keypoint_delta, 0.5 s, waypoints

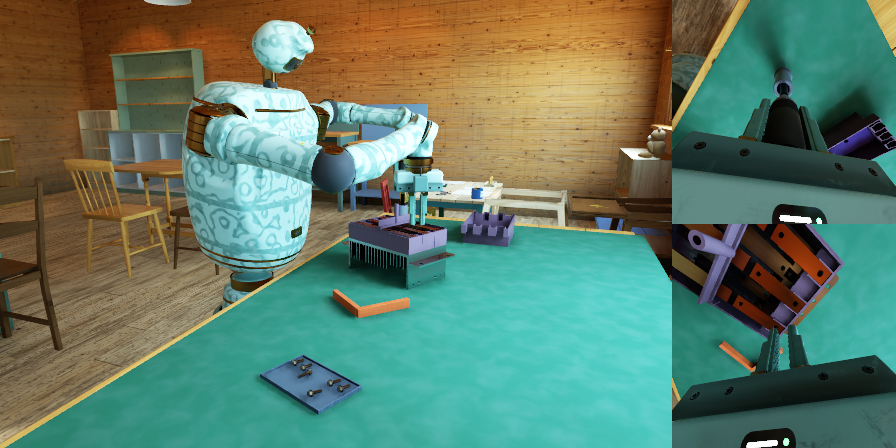R 195 273 1177, 0 100 1, 100 0 1, 12. L 236 258 1753, 1 100 0, 99 -1 10, 37. Base. Camera 445, 0 23 97, 100 1 0

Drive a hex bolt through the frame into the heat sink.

R450509395508498526487500478 L503439476490500497510500503 B500500500
